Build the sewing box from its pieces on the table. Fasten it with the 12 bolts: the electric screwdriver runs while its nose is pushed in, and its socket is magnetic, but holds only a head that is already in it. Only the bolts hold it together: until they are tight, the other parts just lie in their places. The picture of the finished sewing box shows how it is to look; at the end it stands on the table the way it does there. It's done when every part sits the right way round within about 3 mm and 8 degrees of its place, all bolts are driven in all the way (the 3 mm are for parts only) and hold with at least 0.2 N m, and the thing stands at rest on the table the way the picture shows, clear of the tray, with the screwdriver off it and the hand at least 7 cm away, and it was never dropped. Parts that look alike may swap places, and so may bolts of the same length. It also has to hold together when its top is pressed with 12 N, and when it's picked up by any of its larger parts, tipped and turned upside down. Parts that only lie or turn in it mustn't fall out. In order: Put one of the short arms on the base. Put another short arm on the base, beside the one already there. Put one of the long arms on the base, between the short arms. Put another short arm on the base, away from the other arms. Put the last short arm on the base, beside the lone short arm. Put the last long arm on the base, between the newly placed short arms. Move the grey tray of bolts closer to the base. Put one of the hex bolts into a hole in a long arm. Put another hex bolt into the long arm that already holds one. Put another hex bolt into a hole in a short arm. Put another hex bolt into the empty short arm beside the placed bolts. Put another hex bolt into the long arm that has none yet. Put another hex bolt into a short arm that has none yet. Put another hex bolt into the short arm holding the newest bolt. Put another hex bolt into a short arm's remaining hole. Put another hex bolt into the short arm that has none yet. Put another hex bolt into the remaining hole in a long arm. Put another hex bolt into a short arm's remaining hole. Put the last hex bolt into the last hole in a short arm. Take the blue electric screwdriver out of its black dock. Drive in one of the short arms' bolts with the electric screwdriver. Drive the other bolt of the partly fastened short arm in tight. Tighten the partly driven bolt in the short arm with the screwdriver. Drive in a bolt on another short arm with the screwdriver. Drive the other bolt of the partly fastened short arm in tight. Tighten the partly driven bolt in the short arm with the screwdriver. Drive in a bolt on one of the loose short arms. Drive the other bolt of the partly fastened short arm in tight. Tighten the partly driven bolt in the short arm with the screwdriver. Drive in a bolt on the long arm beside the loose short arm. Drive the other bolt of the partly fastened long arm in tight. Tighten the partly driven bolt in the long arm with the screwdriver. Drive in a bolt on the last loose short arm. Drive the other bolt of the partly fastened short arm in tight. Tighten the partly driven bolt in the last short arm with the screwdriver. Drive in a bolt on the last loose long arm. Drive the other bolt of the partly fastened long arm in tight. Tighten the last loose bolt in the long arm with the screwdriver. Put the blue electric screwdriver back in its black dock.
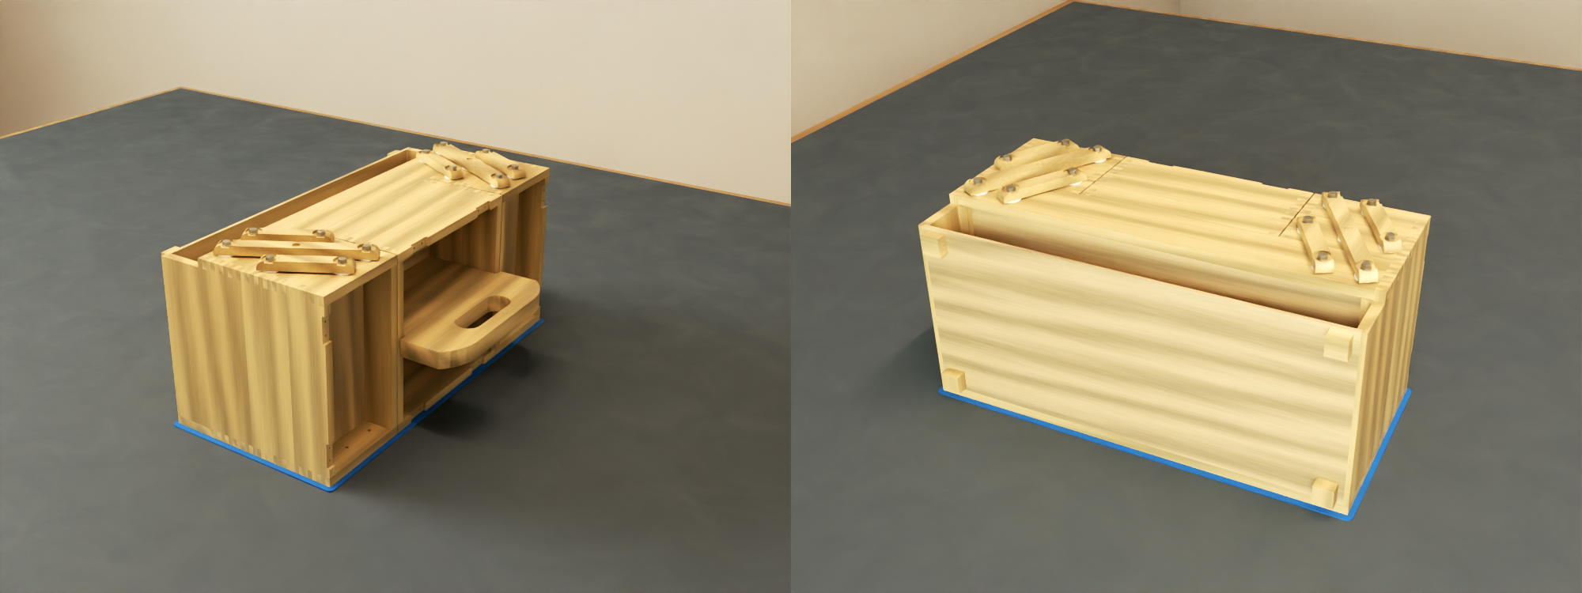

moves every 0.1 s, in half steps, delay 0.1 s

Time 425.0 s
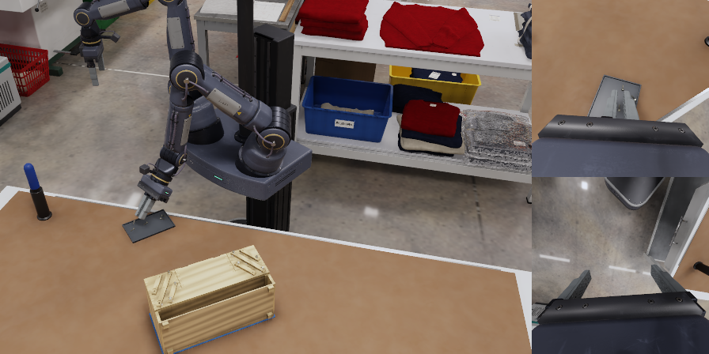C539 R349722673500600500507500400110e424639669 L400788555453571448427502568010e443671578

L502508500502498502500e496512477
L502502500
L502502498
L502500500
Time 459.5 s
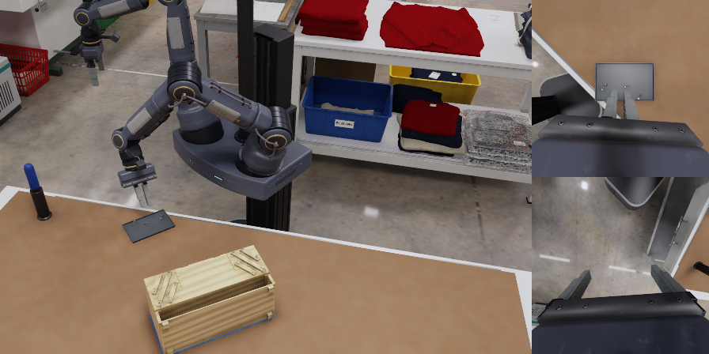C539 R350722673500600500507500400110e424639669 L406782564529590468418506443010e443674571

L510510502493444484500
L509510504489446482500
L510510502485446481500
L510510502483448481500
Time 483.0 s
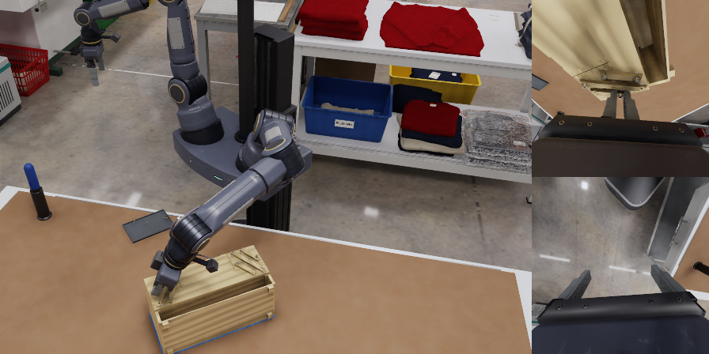C539 R350722672500600500507500400110e424640669 L434758457454589504491499400011e513695513

L500490502498502500500
L499478508496504501500
L497466516494508501503
L494456533486516501500
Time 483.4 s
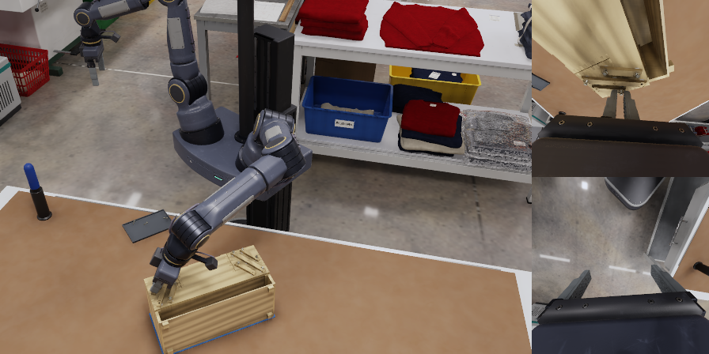C539 R350722672500600500507500400110e424640669 L433755458454589503489497401011e513694513

L486452552478526500500
L481456572471534501500
L479464584467540500496
L478474596464544499500
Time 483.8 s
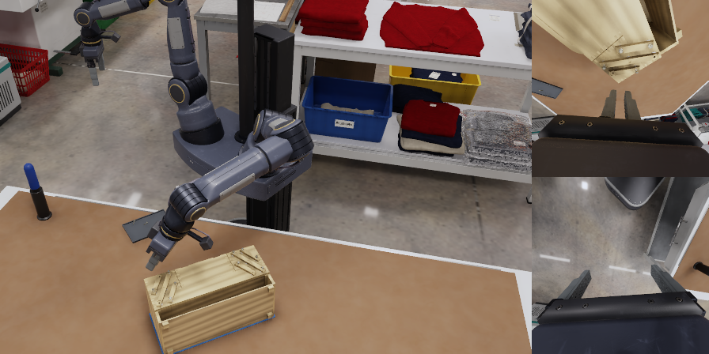C539 R350722672500600500507500400110e424640669 L429745473454588495465477409014e520681520

L480484600464544497500
L480494600464542496506
L477498604462544495500
L475504603462544495500
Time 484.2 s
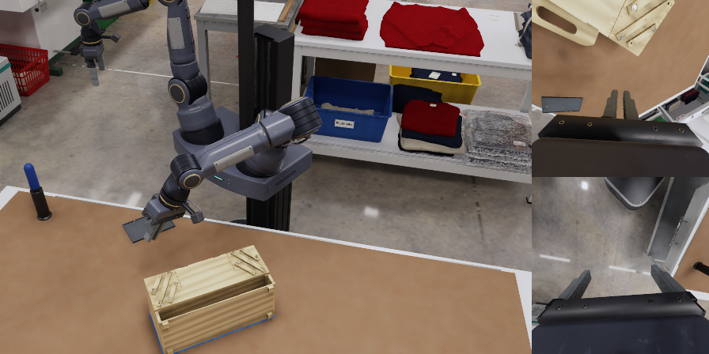C539 R350722672500600500507500400110e424640669 L425744494453587486439456434010e523669529

L478510600463542493500
L478516600463544491500e475464526
L480520598463542489500
L483526594463540489500
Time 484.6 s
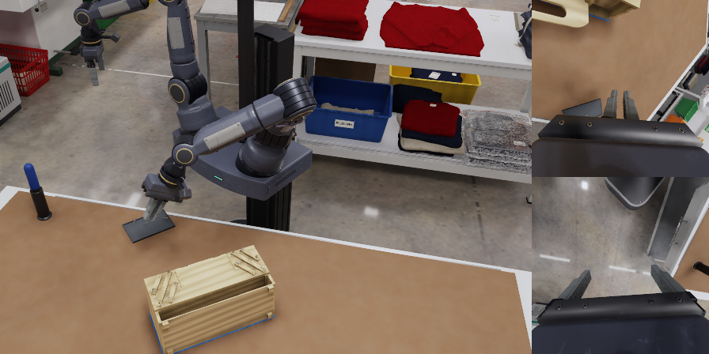C539 R350722672500600500507500400110e424639669 L420747515452585477421447471010e517661535

L481530594461540489500e449484513
L479538594462542487500
L480544590462542485500
L480548586462540485500
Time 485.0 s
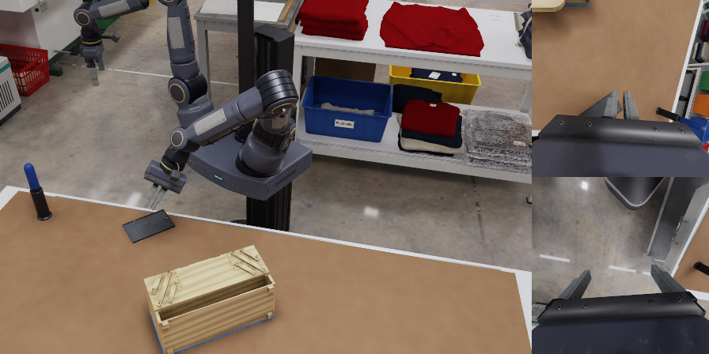C539 R350722672500600500507500400110e424639669 L416756534452581468413452511010e504660536

L483552584460538485500
L483562580460538483500
L484568576460538483500
L486574567461536481500
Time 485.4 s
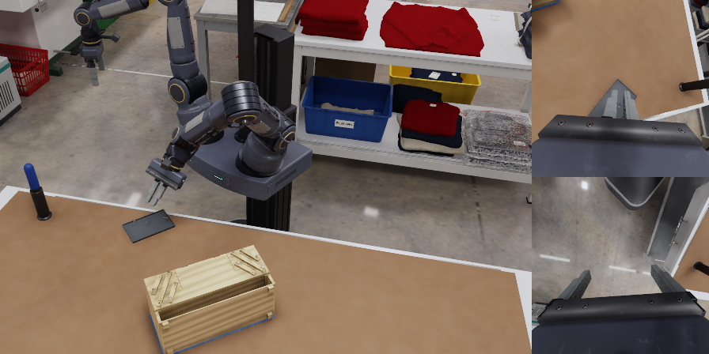C539 R350722672500600500507500400110e424639669 L412769551451577459416472547010e479669535

L490576557463534481500
L492574545467530482500
L496566534474524485500
L498550520483516491500
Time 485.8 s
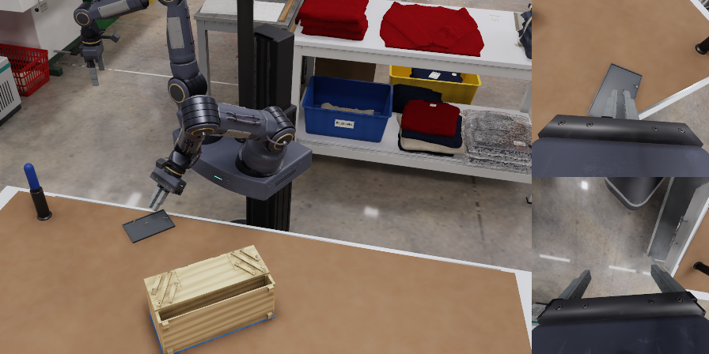C539 R349722673500600500507500400110e424639669 L410784561451572452427496568010e454682542

L500536510491508494500
L500518502
L502508502
hold
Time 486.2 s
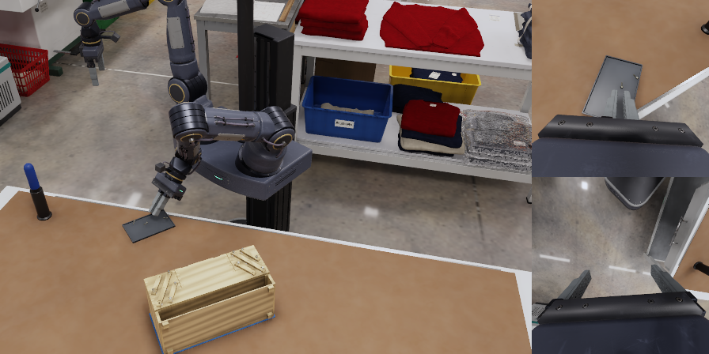C539 R350722673500600500507500400110e424639669 L410790563451571450429501571010e449687544

L502500500
hold
hold
hold
hold
hold
L502498500
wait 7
L500500498
L495502495
